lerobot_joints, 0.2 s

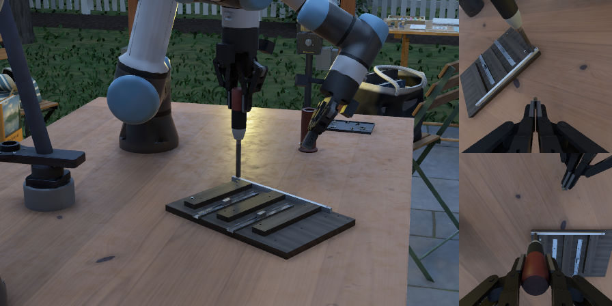R joints 52 25 82 107 90 -8, 351 178 957, 0 0 -100, 87 -50 0, 31. L joints -10 15 112 97 68 0, 490 268 856, -39 -45 -80, -35 88 -33, 2. Camera 687 -1263 1324, -23 92 -31, 97 24 0
{"right_j1.pos": 52.4, "right_j2.pos": 24.6, "right_j3.pos": 82.1, "right_j4.pos": 106.5, "right_j5.pos": 89.9, "right_j6.pos": -7.9, "right_grip.pos": 37, "left_j1.pos": -10.2, "left_j2.pos": 14.9, "left_j3.pos": 111.9, "left_j4.pos": 96.6, "left_j5.pos": 67.6, "left_j6.pos": -0.2, "left_grip.pos": 2}

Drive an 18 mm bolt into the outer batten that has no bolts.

{"right_j1.pos": 52.4, "right_j2.pos": 24.8, "right_j3.pos": 82.6, "right_j4.pos": 107.1, "right_j5.pos": 89.9, "right_j6.pos": -7.9, "right_grip.pos": 12, "left_j1.pos": -6.0, "left_j2.pos": 16.1, "left_j3.pos": 111.7, "left_j4.pos": 95.0, "left_j5.pos": 62.4, "left_j6.pos": 13.3, "left_grip.pos": 0}
